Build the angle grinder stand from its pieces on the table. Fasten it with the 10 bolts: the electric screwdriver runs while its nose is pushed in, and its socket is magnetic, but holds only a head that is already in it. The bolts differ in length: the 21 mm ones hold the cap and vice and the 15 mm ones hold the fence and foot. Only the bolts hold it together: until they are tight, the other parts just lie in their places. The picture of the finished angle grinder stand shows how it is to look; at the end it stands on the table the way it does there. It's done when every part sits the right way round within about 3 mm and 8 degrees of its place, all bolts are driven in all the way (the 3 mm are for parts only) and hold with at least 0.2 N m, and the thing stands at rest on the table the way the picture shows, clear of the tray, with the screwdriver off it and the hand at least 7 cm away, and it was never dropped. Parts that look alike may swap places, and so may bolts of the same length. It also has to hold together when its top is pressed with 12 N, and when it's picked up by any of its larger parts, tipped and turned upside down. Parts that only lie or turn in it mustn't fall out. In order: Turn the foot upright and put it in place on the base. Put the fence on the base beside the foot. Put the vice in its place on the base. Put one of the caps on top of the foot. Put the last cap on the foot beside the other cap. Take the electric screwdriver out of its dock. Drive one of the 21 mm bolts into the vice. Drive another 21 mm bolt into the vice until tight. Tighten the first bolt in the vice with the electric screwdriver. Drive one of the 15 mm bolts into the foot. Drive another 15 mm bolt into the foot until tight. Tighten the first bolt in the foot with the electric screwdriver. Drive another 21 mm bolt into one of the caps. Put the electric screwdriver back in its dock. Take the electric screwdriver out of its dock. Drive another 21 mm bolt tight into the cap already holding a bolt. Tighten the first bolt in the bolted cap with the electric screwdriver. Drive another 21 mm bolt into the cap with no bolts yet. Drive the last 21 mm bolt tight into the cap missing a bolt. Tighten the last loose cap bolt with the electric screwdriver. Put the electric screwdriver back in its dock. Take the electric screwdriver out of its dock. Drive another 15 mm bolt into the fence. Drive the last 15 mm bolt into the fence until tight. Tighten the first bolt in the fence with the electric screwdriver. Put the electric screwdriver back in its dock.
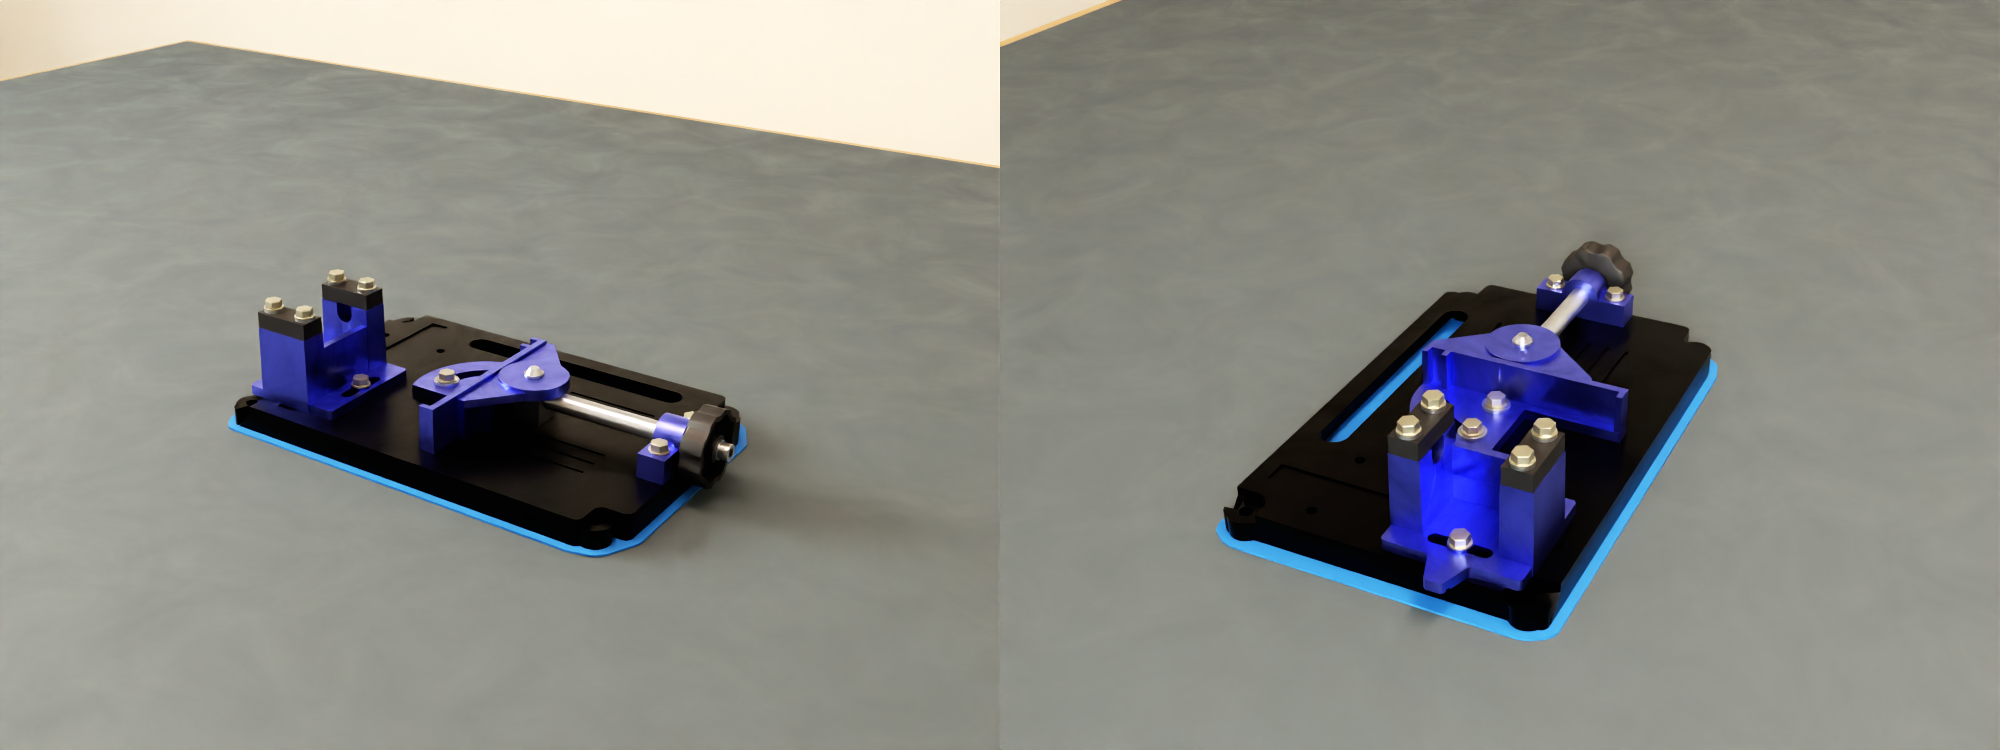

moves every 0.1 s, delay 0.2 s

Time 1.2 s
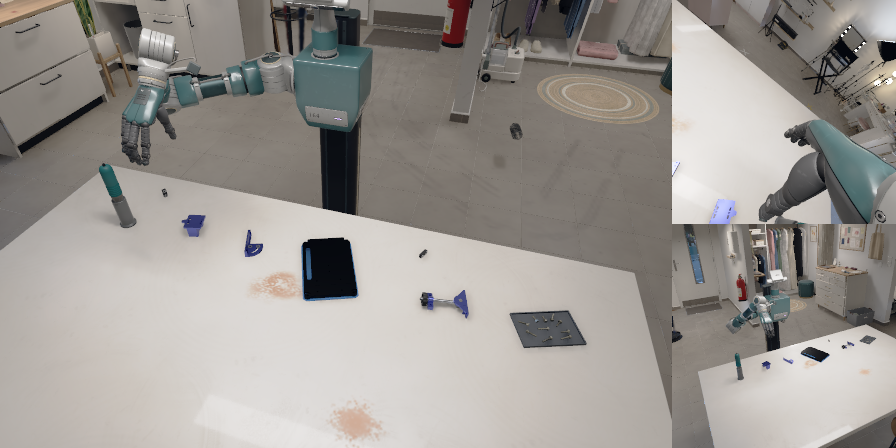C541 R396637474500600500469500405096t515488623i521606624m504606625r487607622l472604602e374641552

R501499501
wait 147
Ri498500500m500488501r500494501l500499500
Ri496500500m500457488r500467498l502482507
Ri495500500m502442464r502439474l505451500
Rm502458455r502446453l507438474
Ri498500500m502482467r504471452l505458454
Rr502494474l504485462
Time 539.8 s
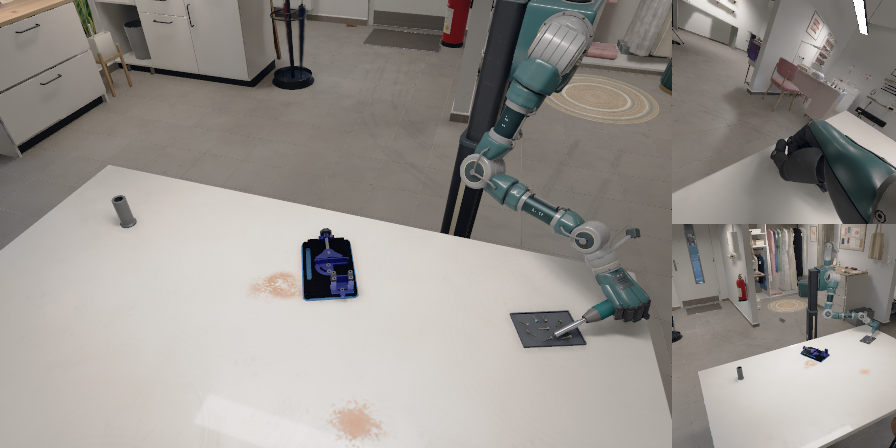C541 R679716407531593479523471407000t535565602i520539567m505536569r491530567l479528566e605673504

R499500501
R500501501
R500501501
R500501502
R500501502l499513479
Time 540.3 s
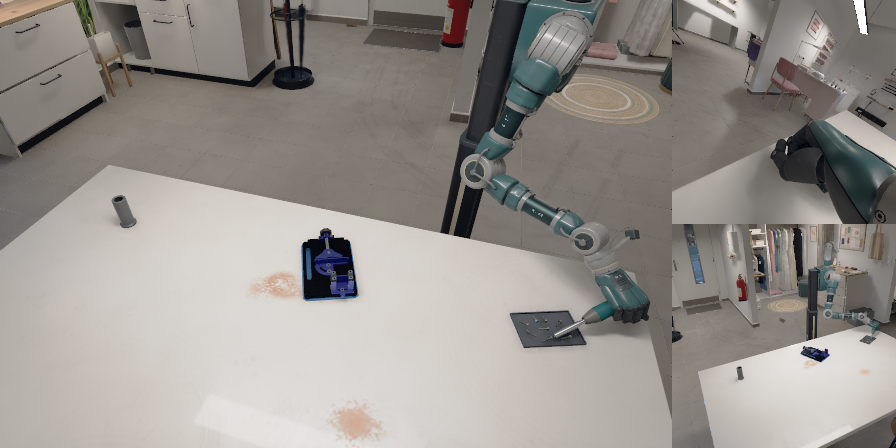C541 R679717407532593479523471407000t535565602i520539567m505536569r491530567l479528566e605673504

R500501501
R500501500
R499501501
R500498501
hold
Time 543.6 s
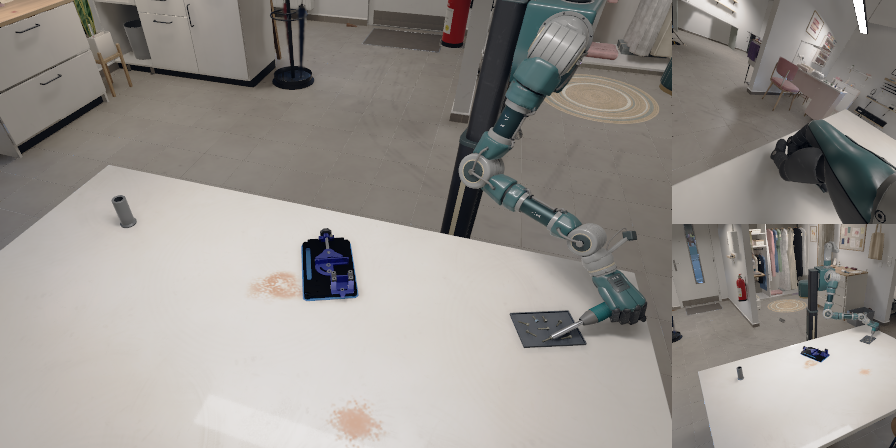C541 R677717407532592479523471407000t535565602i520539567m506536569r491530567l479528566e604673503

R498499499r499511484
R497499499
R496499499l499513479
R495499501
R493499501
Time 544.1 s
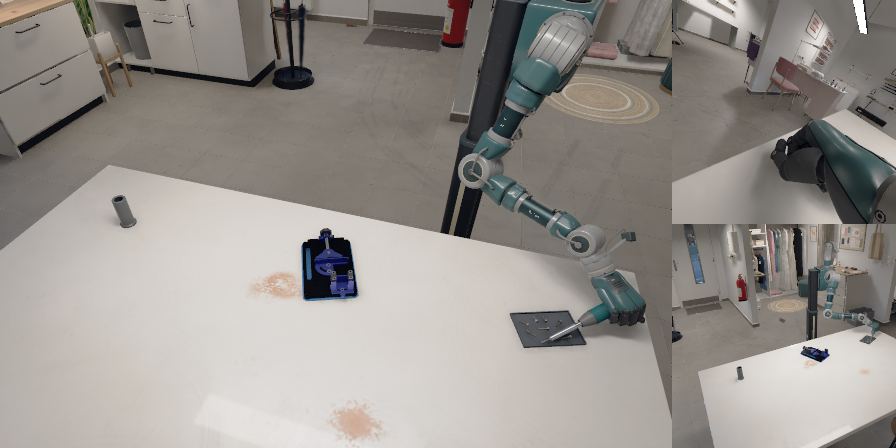C541 R676717406532593479523471407000t535565602i520539567m506536569r491530567l479528566e603672503

R492498500
R492498499
R493499498
R492499499i500505490l498512480
R492499499m499506485
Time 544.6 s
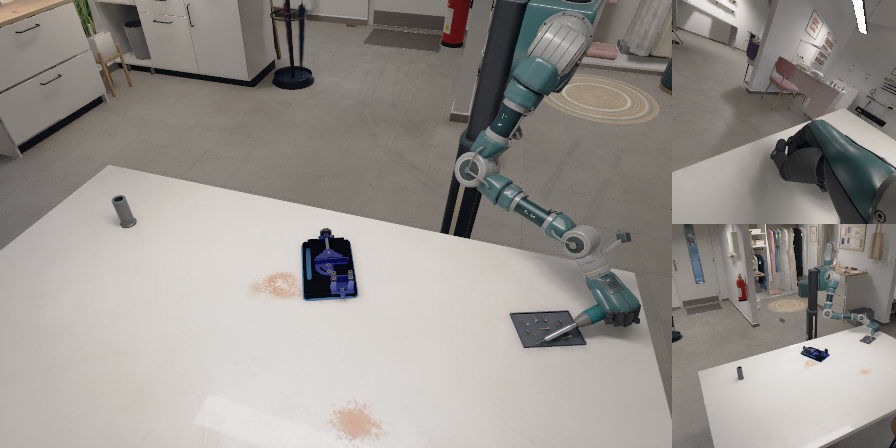C541 R673717405532593479523471407000t535565602i520539567m506536569r491530567l479528566e600671502

R494498500
hold
hold
hold
hold
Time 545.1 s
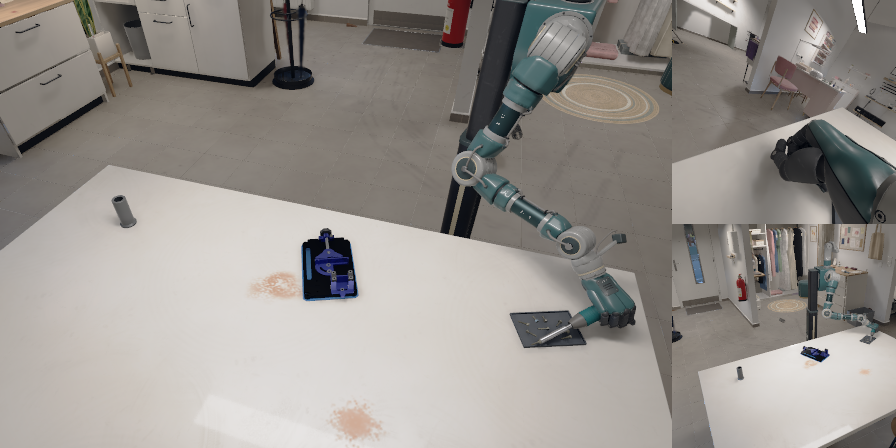C541 R670717405532593479523471407000t535565602i520539567m505536569r491530567l479528567e598670502

hold
Rl499512479
Rm500506485
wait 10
R499498500
R498498499
R497499499
R498499499r498510484
R498499500
R498499500
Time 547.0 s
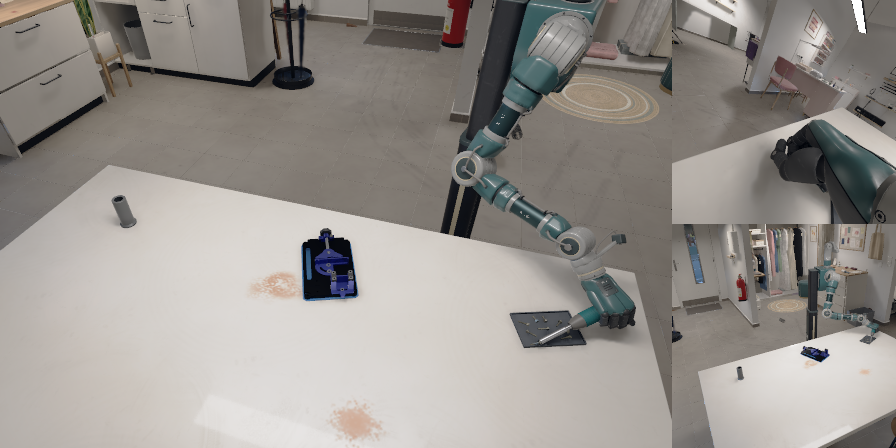C541 R670717404532593479523471407000t535565602i520539567m505536569r491530567l479528567e598670501

R496499501
R496498501
R496498501i499505490
R497498501
R497499502
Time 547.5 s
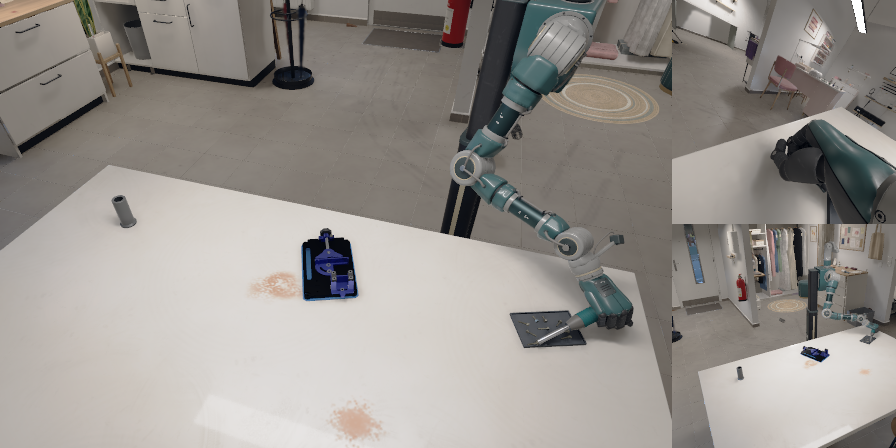C541 R668717404532593479523471407000t535565602i520539567m505536569r491530567l479528567e596669501

R498498502
R498498501
hold
R498499500
hold
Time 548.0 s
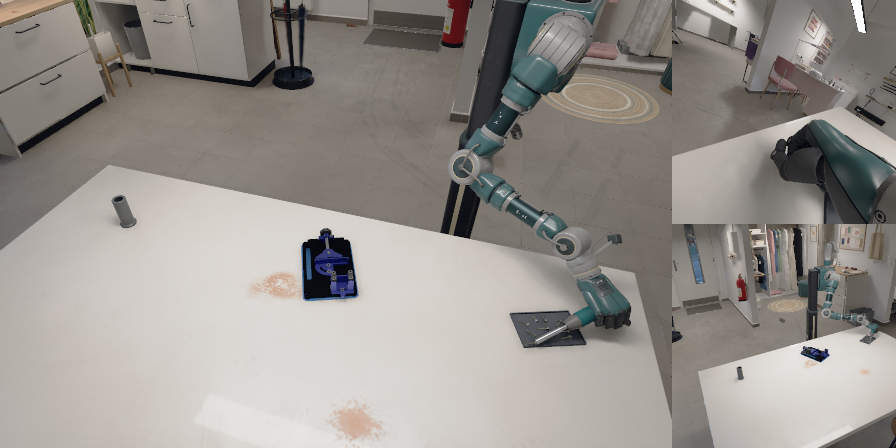C541 R667717404532593479523471407000t535565602i520539567m505536569r491530567l479528567e595669501

R498500501
R498499501
hold
R500498501
hold
hold
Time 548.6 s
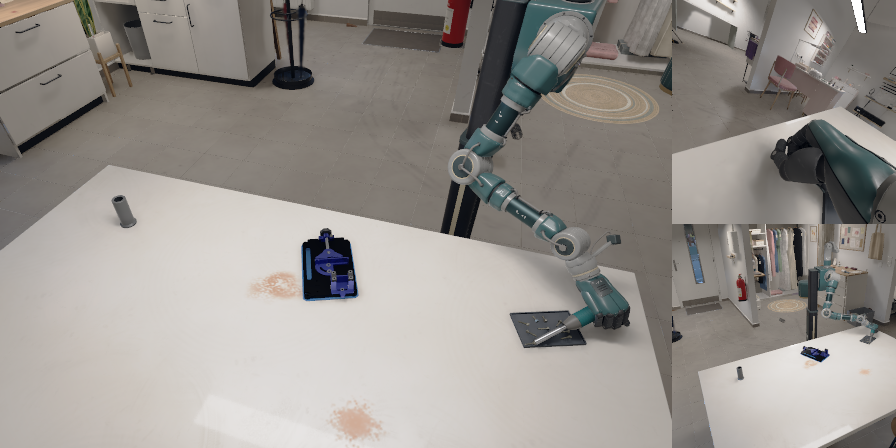C541 R667717404532593479523471407000t535565602i520539567m505536569r491530567l479528567e595669501

hold
R500499501l498512479
hold
Rr499511483
hold
hold
Rl499512479
hold
Ri500505490
Rr499511484
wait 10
R499498501r498511484
R499498501501501500500
R499499502
R499500502
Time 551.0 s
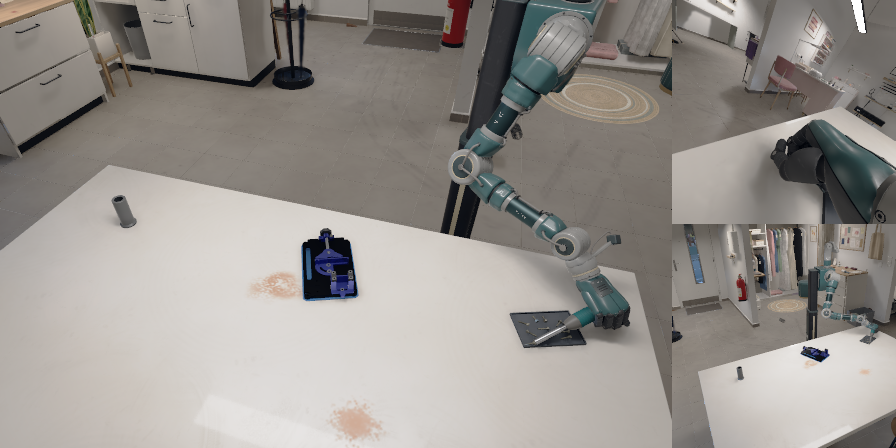C541 R667717404532593480523472407000t535565602i520539567m506536569r491530567l479528567e595669501

R499501503
R499502504503499501500
R498503507510496503500
R497503509516494505500
R497502510519494506500
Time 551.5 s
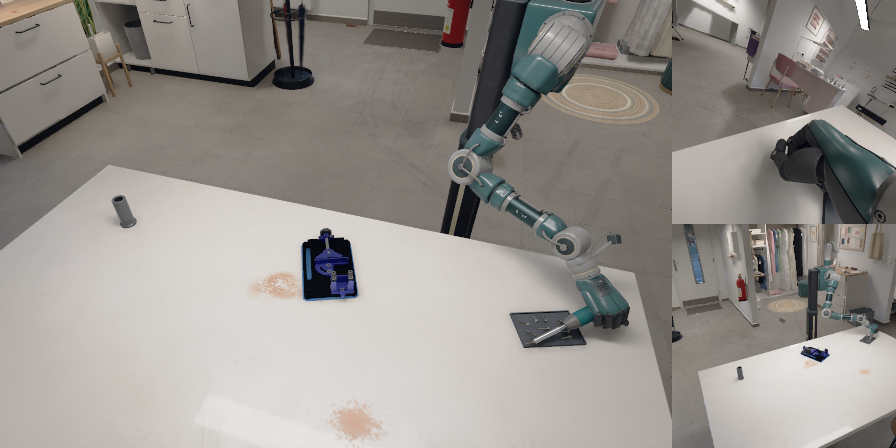C541 R666718405529594485525477406000t535565602i520539567m505536569r491530567l479528566e593667498

R496501511519494506500i499505490
R496499511519493505500
R496498511519492505500m499506486
R496498510519493506500
R496498510519493506500t499501499
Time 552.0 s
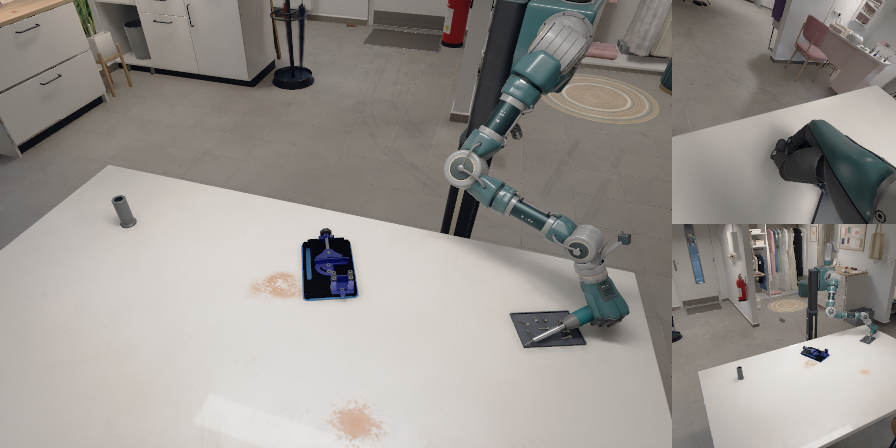C541 R665719411519597518536510407000t535565602i520539567m505536569r491530567l479528566e586658481

R495497509519493506500
R495496509519492506500
R495495509519492506500
R495494508519492506500
R494493508519493506500
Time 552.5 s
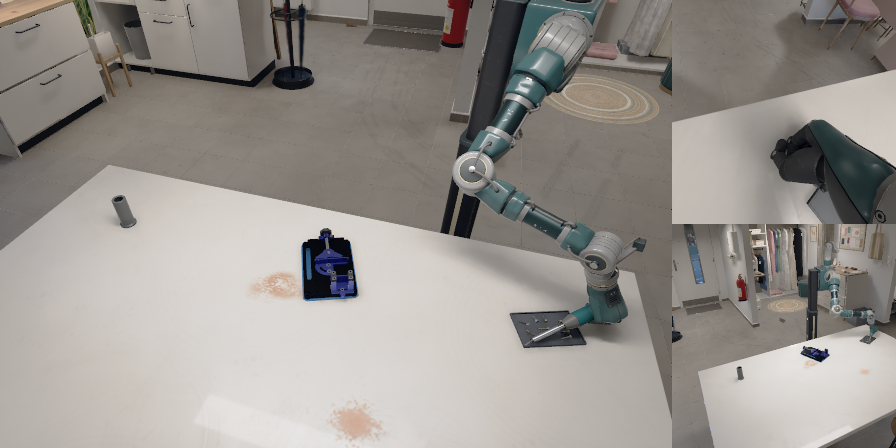C541 R662718417504587549544543421000t535565601i520539567m505536569r491530567l479528566e588652467

R494493507519493506500
R494493507519493506500m500506485
R495494506514494505500
R497495502505498502500i500505490
R499496499497501499500r499511484
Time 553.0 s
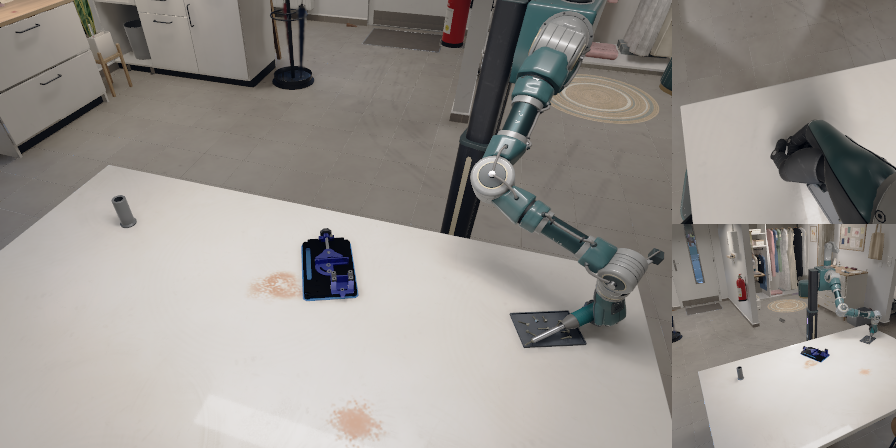C541 R659715421489568573546569443000t535565601i520539567m505536569r491530567l479528566e596649457

R500496498494502497500
R502496499494503498500
R505496501
R507492501498501500500t499502500
R508485498
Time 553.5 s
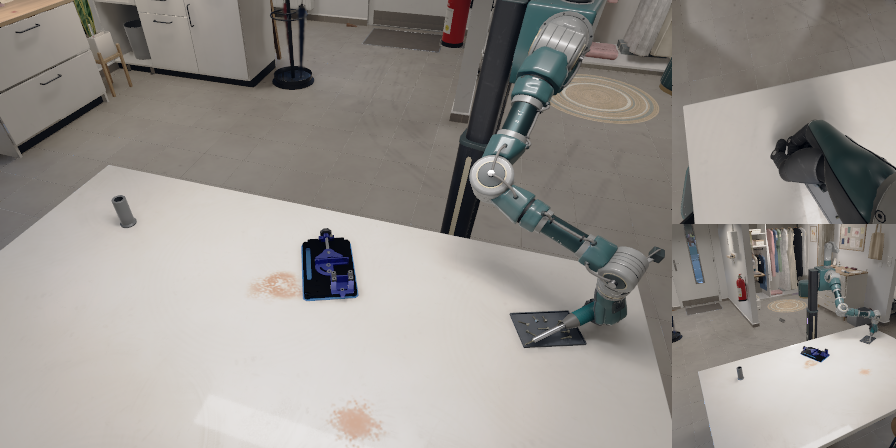C541 R660714420493572569546564439000t535565601i520539567m505536569r491530567l479528566e594648458

R507480495
R507480493
R506483494
R505487495t498502498
R502492498
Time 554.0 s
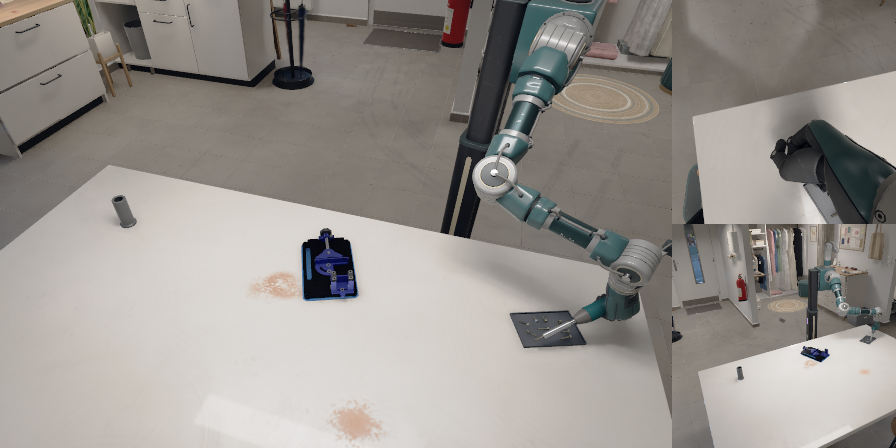C541 R664706418493572569546564438000t535565602i520539567m505536569r491530567l479528566e595647455

R501495500
hold
hold
hold
hold
Rt499502499
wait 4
Rr498511484
hold
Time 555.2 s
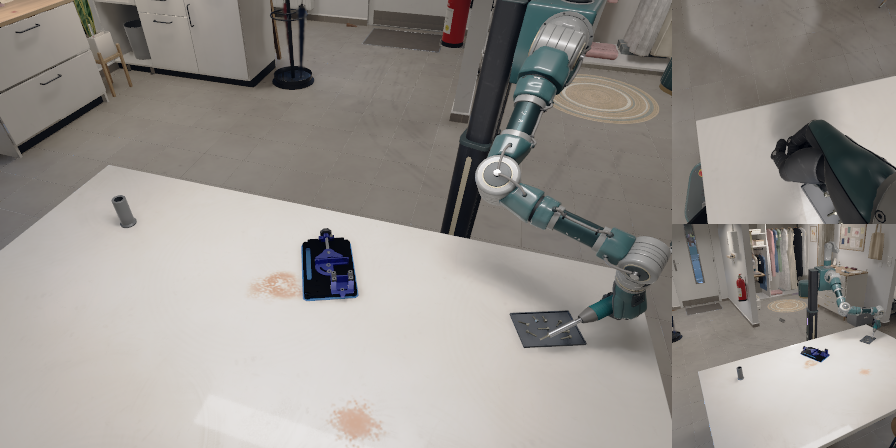C541 R664704417493572569546564439000t535565602i520539567m505536569r491530567l479528566e596646454

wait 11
Rm500506486
hold
hold
Rr499511484l498512478
hold
Rt499502500
hold
hold
hold
Rt499502498
Rl499513479
hold
hold
hold
Rm500506485
hold
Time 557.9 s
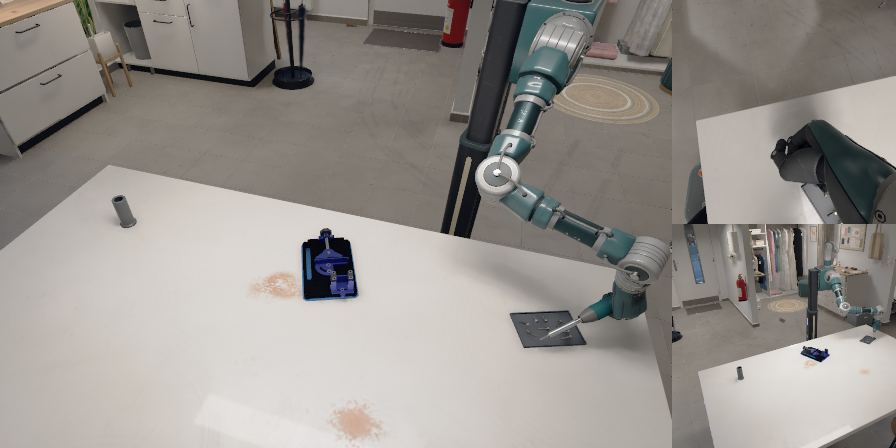C541 R664704417493572569546564439000t535565602i520539567m506536569r491530567l480528566e596646454

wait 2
R500496501
R500490501
R503484499499499501500
R508482498501497502500
R513479498503493503500
R516474499506489504500l498513480
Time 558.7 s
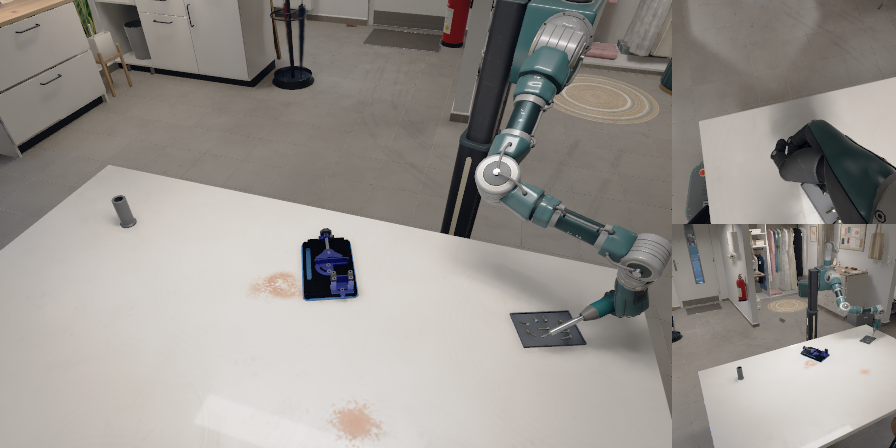C541 R665701417492572569546564439000t535565602i520539567m506536569r491530567l480528566e597645453

R514469502508486505500
R508469507509484505500r498511484
R499470511509484506500e514481481
R491472514510484506500e504474481
R484472516510484506500e498470482
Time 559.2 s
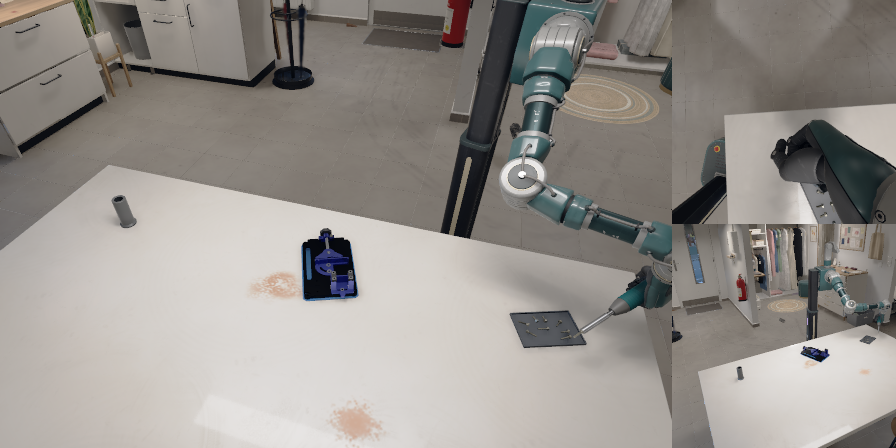C541 R671687418472561574553574459000t535565602i520539567m506536569r491530567l479528566e608639443

R480473518510483505500e494471486
R476473519510483505500e490470488
R471474519510484506500e488469490
R467475519510484506500e486467491
R465475519510484506500e485463493
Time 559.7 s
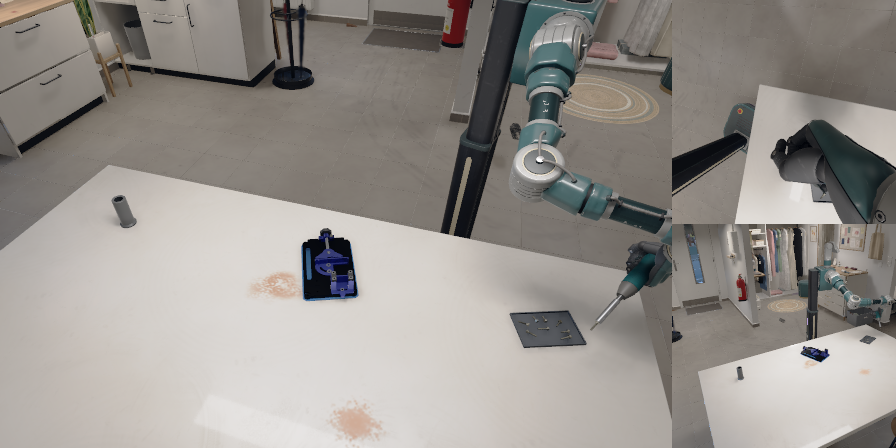C541 R660674426445543572553584490000t535565602i520539567m506536569r491530567l479528566e604624436

R463477520510484505500m499506485e484464495
R460476521510484505500
R457477521510484505500l499513480
R454477519509484506500
R453478518509484506500
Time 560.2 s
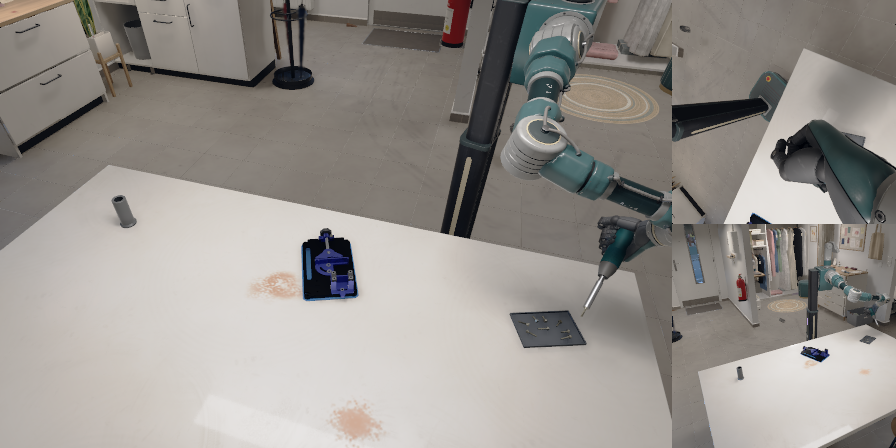C541 R641661434423525559543588520000t535565602i520539567m505536569r491530567l479528566e595607434

R453478518510483505500
R453478517510483505500r499511485
R452479515509484505500
R451480514509484505500
R451482513510484505500m500506485l498512480e502448508
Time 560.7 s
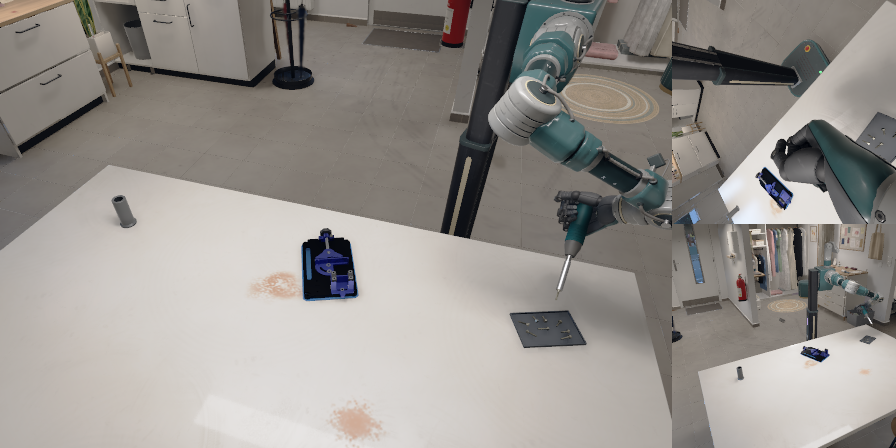C541 R616650442407507537525585546000t535565602i520539567m505536569r491530567l480528566e588586437

R451483513510484505500e512444507
R451483512509484505500e522443506
R451483511509483505500
R450483510510483504500e515461510
R450485510510483504500
